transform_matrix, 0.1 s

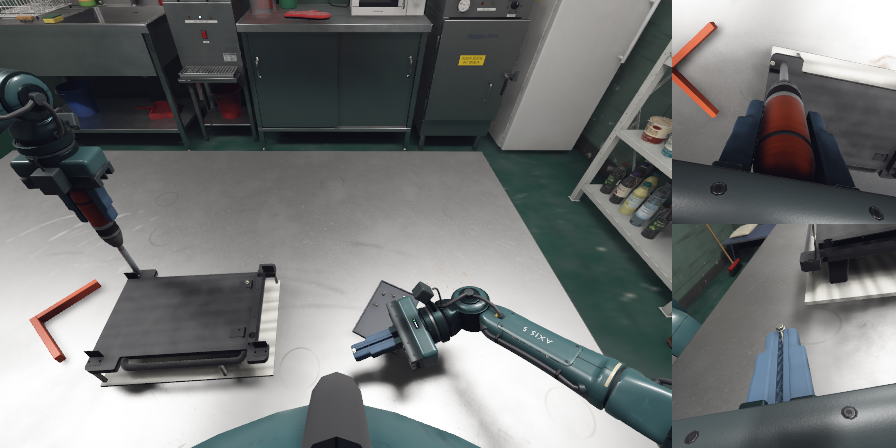R 363 -41 834, -25 93 -26, 97 26 0, 2. L 530 419 1007, 1 0 -100, 3 -100 0, 34. Base. Head 0 44. Camera 112 0 1386, 72 0 -69, 0 -100 0
right matrix: -0.068 0.966 -0.249 0.363 0.253 0.258 0.932 -0.041 0.965 0.000 -0.262 0.834; gripper: 0.002
left matrix: 1.000 0.030 0.006 0.530 0.030 -1.000 0.001 0.419 0.006 -0.001 -1.000 1.007; gripper: 0.034
base: 0.000 0.000 0.000
head: 0.001 0.767

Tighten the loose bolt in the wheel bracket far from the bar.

right matrix: -0.068 0.966 -0.249 0.362 0.253 0.258 0.933 -0.041 0.965 0.000 -0.262 0.834; gripper: 0.004
left matrix: 1.000 0.030 -0.001 0.529 0.030 -1.000 0.001 0.418 -0.001 -0.001 -1.000 1.008; gripper: 0.024
